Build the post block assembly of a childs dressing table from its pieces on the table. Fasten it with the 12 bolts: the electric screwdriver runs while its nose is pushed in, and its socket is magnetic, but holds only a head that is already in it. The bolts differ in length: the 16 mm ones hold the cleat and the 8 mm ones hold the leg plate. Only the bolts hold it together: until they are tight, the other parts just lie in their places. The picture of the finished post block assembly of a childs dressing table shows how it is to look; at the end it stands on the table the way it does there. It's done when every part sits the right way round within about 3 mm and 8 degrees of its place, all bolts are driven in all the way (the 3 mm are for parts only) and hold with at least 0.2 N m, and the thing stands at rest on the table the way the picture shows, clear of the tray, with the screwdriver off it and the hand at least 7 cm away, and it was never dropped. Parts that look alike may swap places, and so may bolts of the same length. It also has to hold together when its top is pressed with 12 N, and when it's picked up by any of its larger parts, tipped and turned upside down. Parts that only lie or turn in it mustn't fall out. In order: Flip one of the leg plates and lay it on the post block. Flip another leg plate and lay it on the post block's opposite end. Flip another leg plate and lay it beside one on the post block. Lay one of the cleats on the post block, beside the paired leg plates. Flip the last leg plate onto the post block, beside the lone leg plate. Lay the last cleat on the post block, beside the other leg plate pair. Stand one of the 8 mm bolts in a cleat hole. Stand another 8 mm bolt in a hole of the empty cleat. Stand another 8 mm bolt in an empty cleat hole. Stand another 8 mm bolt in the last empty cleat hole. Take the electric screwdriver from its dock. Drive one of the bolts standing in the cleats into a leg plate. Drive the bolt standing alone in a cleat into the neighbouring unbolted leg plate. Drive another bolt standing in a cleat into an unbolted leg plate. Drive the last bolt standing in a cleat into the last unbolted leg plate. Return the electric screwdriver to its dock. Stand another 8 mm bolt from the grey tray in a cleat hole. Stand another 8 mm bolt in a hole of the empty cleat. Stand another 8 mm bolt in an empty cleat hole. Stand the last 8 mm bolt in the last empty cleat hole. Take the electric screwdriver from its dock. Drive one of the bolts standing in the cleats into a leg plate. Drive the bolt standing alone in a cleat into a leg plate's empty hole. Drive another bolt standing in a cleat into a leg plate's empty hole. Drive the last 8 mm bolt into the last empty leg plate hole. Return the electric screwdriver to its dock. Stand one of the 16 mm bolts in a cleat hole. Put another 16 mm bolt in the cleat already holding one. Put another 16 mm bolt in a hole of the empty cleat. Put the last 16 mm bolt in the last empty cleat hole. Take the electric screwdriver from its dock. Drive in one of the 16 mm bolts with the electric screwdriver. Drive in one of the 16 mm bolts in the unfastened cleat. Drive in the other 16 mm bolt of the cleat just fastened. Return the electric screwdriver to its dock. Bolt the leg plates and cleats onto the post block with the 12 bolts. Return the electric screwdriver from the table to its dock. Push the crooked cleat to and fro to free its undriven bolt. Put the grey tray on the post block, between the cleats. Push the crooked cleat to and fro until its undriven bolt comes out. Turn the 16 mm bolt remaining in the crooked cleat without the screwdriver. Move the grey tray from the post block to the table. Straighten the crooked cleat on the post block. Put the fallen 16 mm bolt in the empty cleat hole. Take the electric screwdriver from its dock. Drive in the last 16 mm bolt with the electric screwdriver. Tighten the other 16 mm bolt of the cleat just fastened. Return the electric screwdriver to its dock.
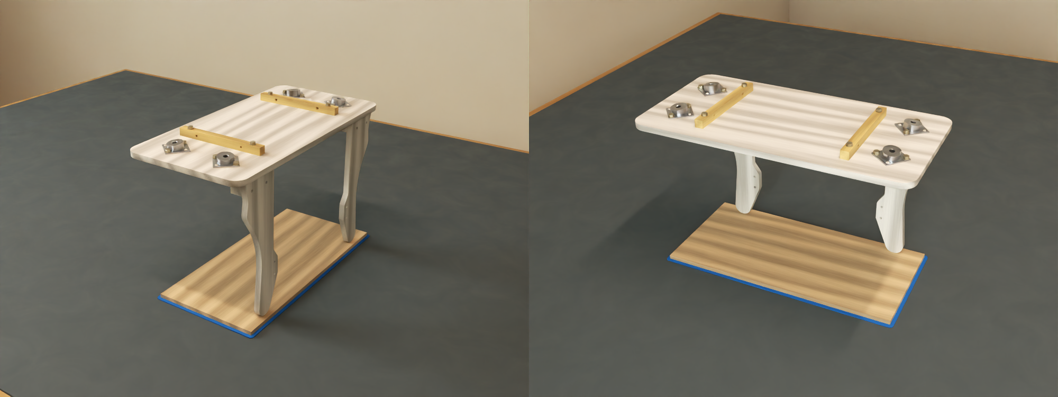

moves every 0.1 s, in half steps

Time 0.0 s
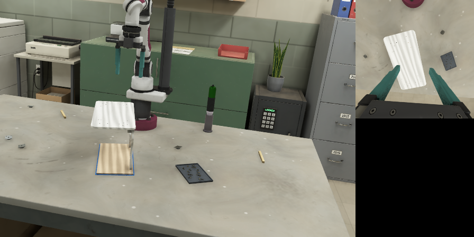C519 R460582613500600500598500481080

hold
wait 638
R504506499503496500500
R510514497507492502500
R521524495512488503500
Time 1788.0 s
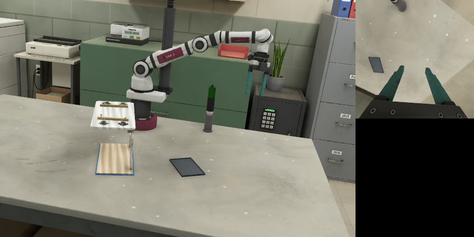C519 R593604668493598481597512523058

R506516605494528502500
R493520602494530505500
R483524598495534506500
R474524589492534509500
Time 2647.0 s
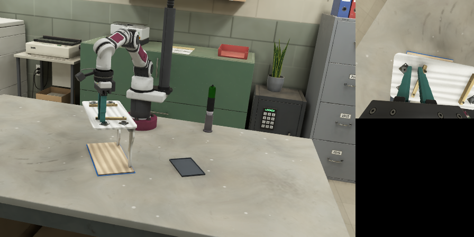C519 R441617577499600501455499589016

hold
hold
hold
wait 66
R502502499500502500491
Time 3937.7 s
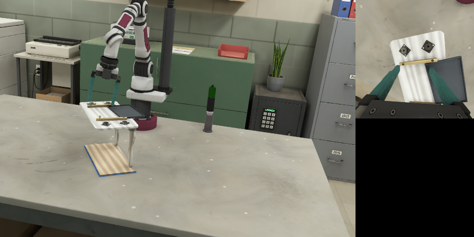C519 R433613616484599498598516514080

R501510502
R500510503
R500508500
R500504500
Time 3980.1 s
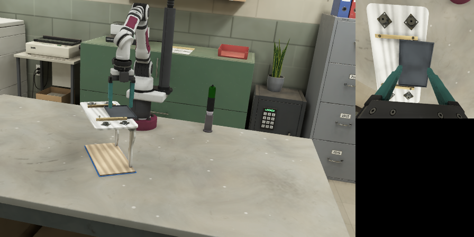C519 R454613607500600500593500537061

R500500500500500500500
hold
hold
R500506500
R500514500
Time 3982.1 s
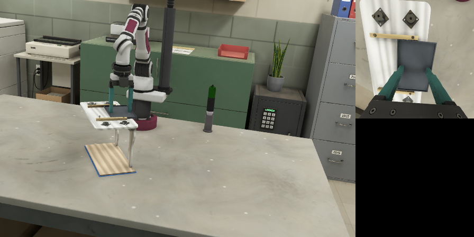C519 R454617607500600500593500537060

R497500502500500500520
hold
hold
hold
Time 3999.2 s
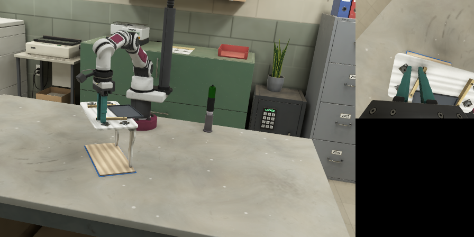C519 R442617576499600501444499583018

hold
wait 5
R499500498
hold
R498500501
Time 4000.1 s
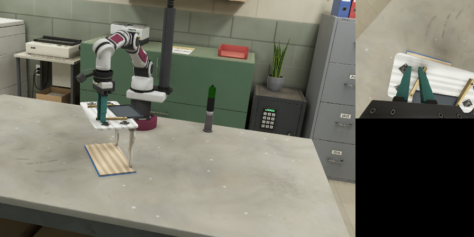C519 R441617576499600501444499583018

hold
hold
hold
hold
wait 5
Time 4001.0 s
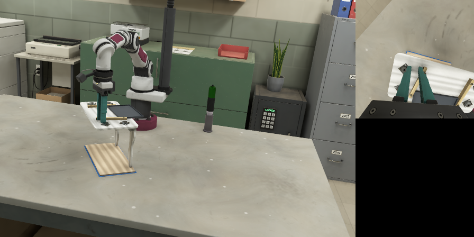C519 R441617576499600501444499583018

hold
hold
hold
hold
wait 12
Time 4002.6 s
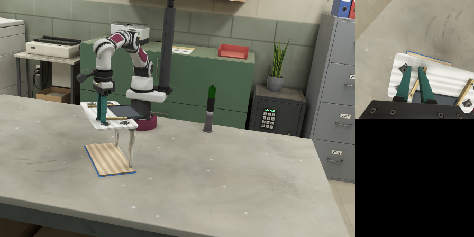C519 R441617576499600501444499583018

hold
hold
hold
hold
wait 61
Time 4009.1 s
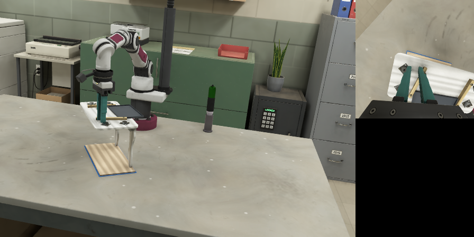C519 R441617576499600501443499582018

hold
hold
hold
hold
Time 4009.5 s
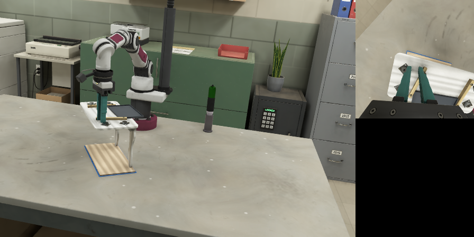C519 R441617576499600501443499582018

hold
hold
hold
hold
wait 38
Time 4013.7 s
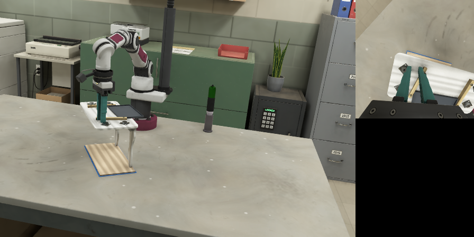C519 R441617576499600500443499582018

hold
hold
hold
hold
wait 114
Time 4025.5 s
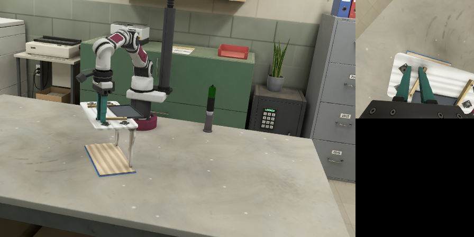C519 R441617576499600500443499582018

hold
hold
hold
hold
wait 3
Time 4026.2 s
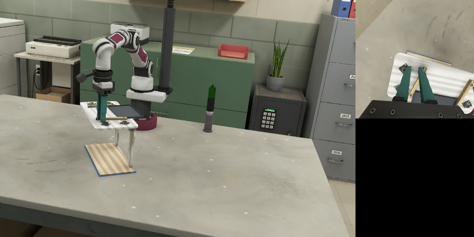C519 R441617576499600500443499582018

hold
hold
hold
hold
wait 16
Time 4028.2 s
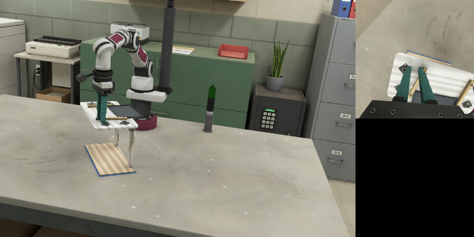C519 R441617576499600500443499582018

hold
hold
hold
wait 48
R500500500500500500491
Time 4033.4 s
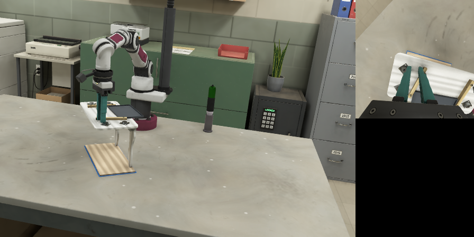C519 R441617576499600500443499582019

hold
hold
hold
hold
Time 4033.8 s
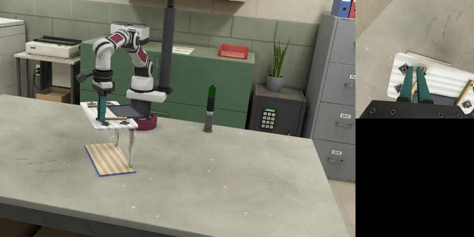C519 R441617576499600500443499582009

R500492500
R500482500
R500478500
R500482500500502500500
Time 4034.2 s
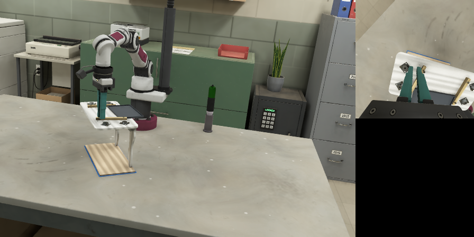C519 R441614576499600500443499582009

R500488500500520500500
R500496497500534500500
R506498495502526499500
R514498492502510499540
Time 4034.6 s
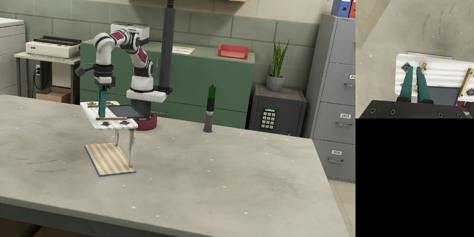C519 R442612576500600501457499590009

R510498493500502500540
R503500498500500500540
R500500500500500500540
R500500500500500500540
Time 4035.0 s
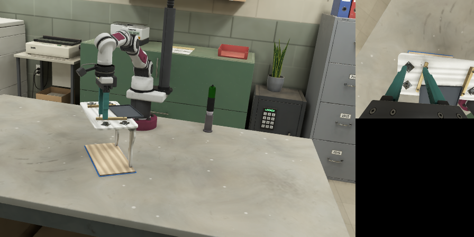C519 R443612575500600501458499591049

R500500500500500500536
hold
hold
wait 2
R500502500
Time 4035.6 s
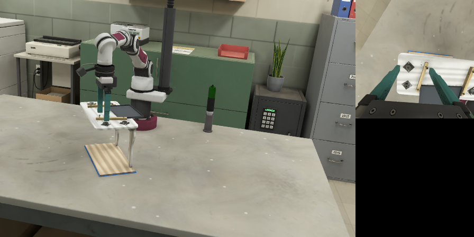C519 R443612575500600501458499591080

R500510500
R500518500
R500520500
R500518500
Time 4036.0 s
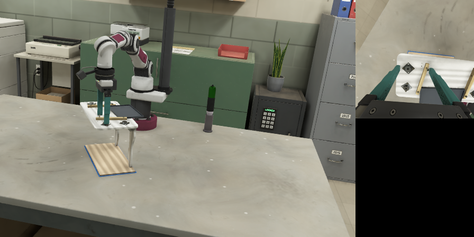C519 R443615575500600501458499591080

R501514502
R501508502
R500504500
hold
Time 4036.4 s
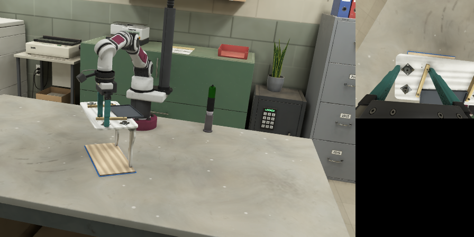C519 R443617575500600501458499591080

hold
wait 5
R500500500500500500492
hold
hold
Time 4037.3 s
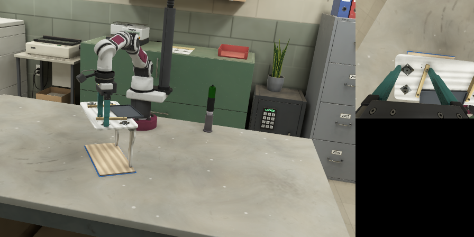C519 R443618575500600501458499591074

hold
R502500499500500500481
R502500496
hold
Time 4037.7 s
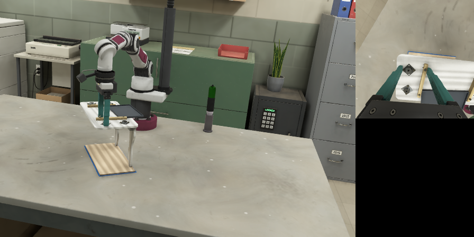C519 R443617575500600501458499591065

R500502500
R502502499
R500502497
R499500498500498500500
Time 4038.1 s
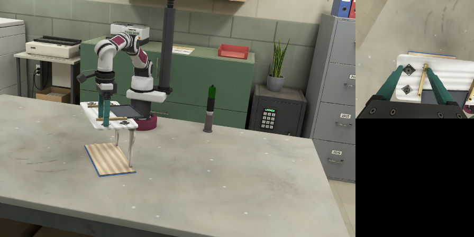C519 R444618575500600501459499591065

hold
hold
hold
hold
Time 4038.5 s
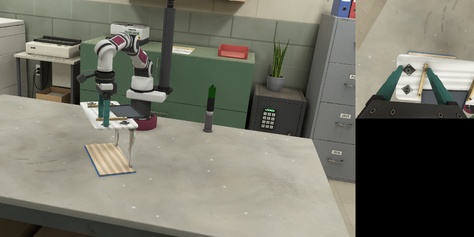C519 R444618575500600501459499591065

hold
hold
hold
hold
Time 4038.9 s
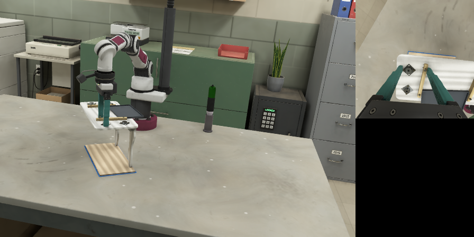C519 R444618574500600501459499591065

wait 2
R502500499498498501514
R500500500498498501511
hold
R499500498
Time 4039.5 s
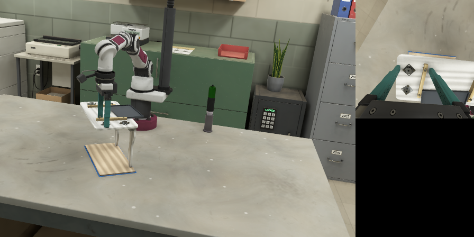C519 R444618575499600500458499591079

hold
R500490500
R501482502
R500476500
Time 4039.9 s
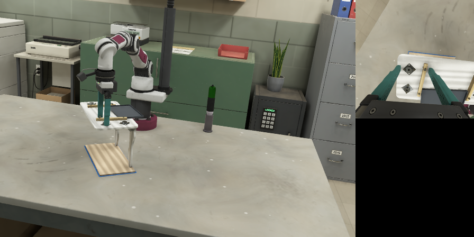C519 R444616574499600500458499591076

R500476497500506500500
R500486500502544499500
R500496500502586499484
R500500500500608500500
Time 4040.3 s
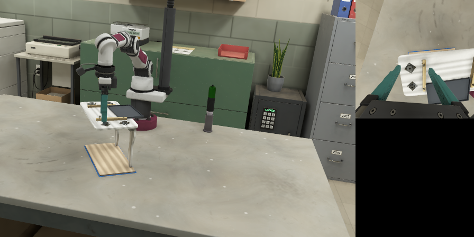C519 R444613574500600501488499599076

R500500500501612502500
R500500500500612500500
R504502505500606500500
R514500532500576500500
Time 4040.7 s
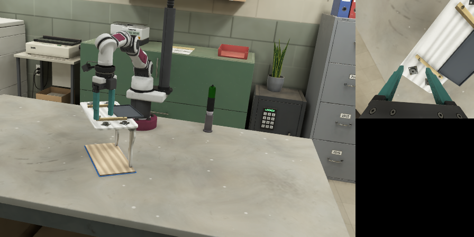C519 R444613575500600500562500578060

R525498561500542500500
R534496579500524500500
R537498587502520499500
R537500587502520499500
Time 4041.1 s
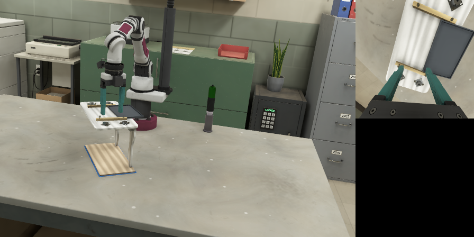C519 R449613587499600499578501562060

R537500587503522500500
R537496587504522499500
R534496582503520498500
R522498553
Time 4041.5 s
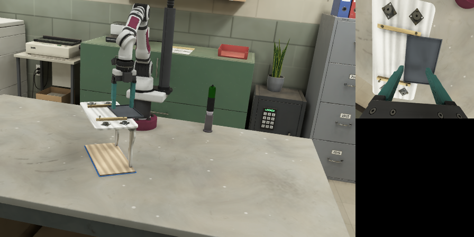C519 R457612607500600499588501547060

R509500523503504500500
R502508506
R500518500
R500520500
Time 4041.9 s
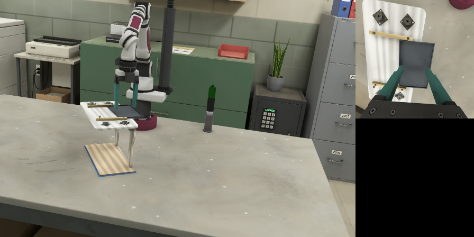C519 R458614610499600500589500546060

R500516500
R500512500
R500508500
R500504500
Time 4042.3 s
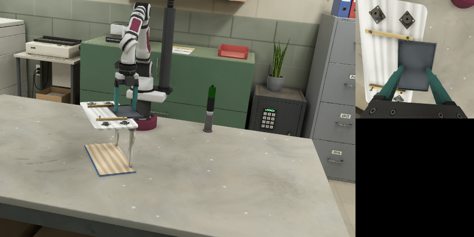C519 R458617610500600500589500546060

R500502500
hold
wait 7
R500502500
hold
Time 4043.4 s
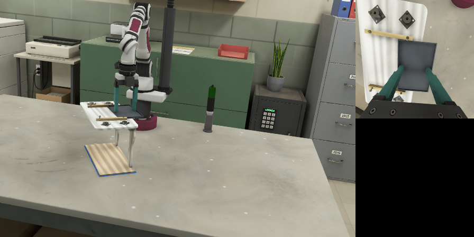C519 R458617610500600500589500546060

hold
hold
hold
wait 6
R500500500500500500520
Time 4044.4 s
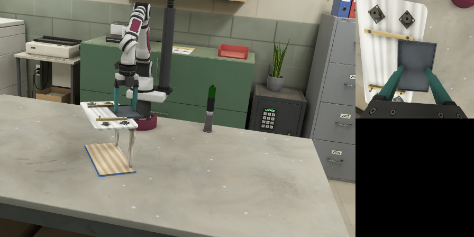C519 R458617610500600500589500546060

hold
hold
hold
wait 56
R499500498500498500500
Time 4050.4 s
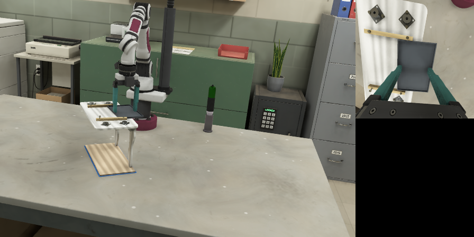C519 R458617610500600500589500546070

R496500495
R496500495500496500500
R495498496500492500500
R493500498499490498500
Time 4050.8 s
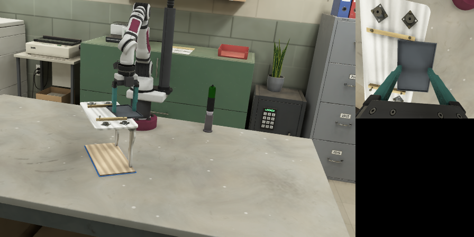C519 R457617610500600501588500548070

R494500499499490498500
R494500499
R494500499500490500500
hold
hold
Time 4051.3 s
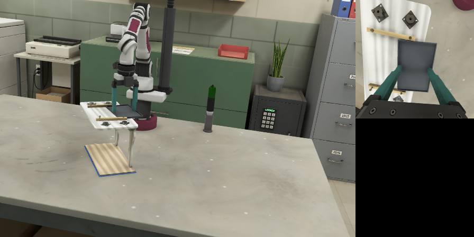C519 R457617610500600501587500549070

hold
R494500499
hold
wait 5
R494500499500490500489
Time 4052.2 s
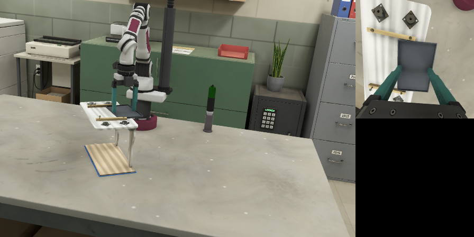C519 R457617610500600501587500549070

hold
hold
hold
hold
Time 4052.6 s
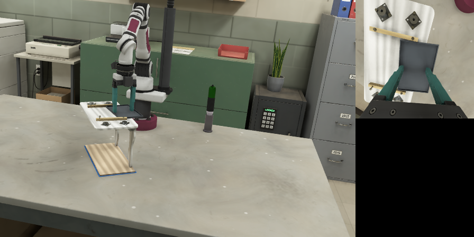C519 R456617610500600501585500552059

R501494502
R501486502
R500480500
R500478500
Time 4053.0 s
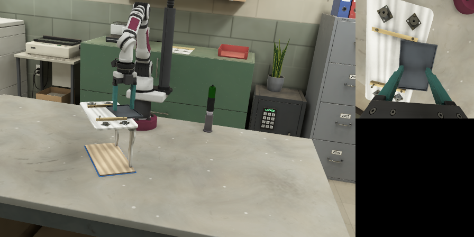C519 R456615610500600501585500553059

R500484500500472500500
R500494500500428500460
R499498498500398500460
R500500500500390500460
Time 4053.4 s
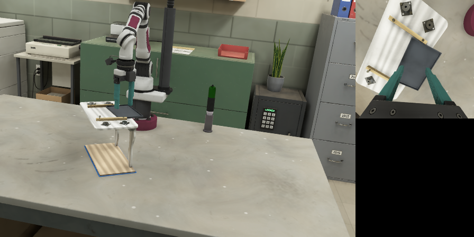C519 R456613610500600501563499578059

R500500500500388500460
R500500500498388501462
R491500477498408501500
R478500447500442500500
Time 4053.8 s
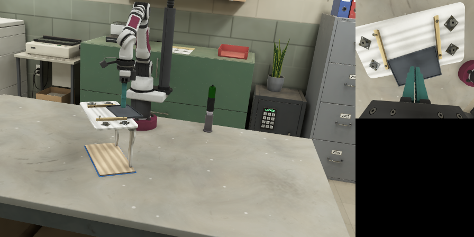C519 R456613608499600501482499598000

R470500425500464500500
R465500419500472500500
R463500420498474501500
R463502423497474500500
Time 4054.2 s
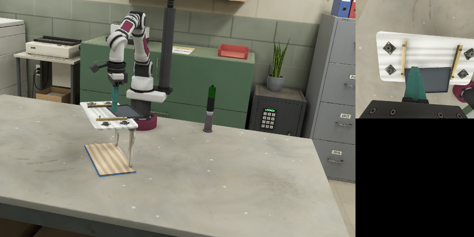C519 R449612592499600502459498591000

R463500420497472500500
R464500417498472501500
R474502437498480501500
R486502471
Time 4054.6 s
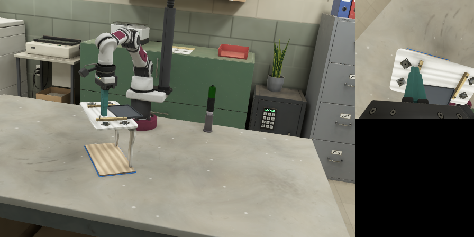C519 R443612578499600502444498583000

R494506492497498500500
R498514497
R499516498
R499514498
